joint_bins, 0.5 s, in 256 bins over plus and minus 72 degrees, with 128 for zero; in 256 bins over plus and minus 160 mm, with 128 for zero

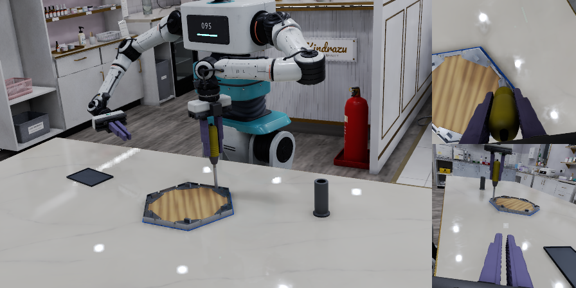R joints 19 70 -61 80 -13 66 -130, 361 -260 91, 17 96 -23, 98 -17 0, 8. L joints 67 56 -77 121 76 -91 141, 377 224 141, 0 0 -100, -97 23 0, 34. Torso joints 404. Base. Camera 1464 1359 721, -66 -68 -34, -70 71 -7

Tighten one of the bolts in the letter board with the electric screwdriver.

128 127 128 127 128 128 128 18 127 128 129 127 127 128 162 48 130 128 128 128
